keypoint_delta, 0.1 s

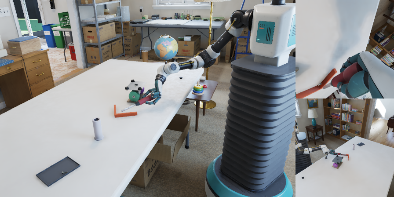R -36 617 1290, -87 28 -41, 49 59 -64, 23, tips 15 28 124, 24 65 125, 7 67 125, -10 43 56, -22 42 51. Base. Camera 682, -2 43 90, 100 4 0

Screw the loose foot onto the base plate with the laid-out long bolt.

R503505496506506493491489512t499516495i498491497m500490497r500500500l500500500 B500500500
